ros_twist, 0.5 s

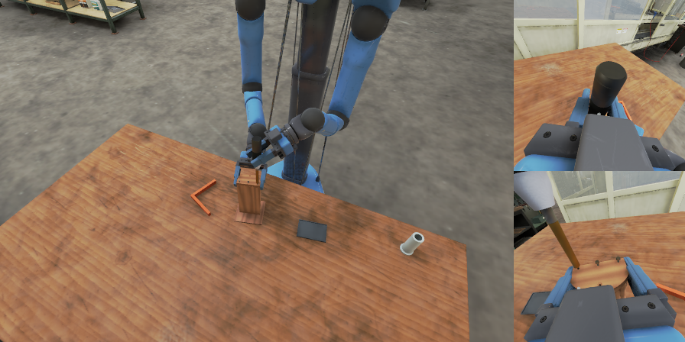R 549 -2 953, 91 27 -30, 28 -96 0, 86. L 553 21 1107, 68 -61 -41, -67 -74 0, 35. Base. Camera 1073 289 1724, -59 -29 -76, -43 90 -1

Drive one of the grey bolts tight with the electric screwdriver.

right_twist: {linear: {x: 0.000, y: 0.000, z: 0.000}, angular: {x: 0.00, y: 0.00, z: 0.00}}
right_gripper: {position: 0.076}
left_twist: {linear: {x: 0.004, y: 0.002, z: 0.001}, angular: {x: -0.01, y: 0.00, z: 0.00}}
left_gripper: {position: 0.000}
cmd_vel: {linear: {x: 0.000, y: 0.000}, angular: {z: 0.000}}
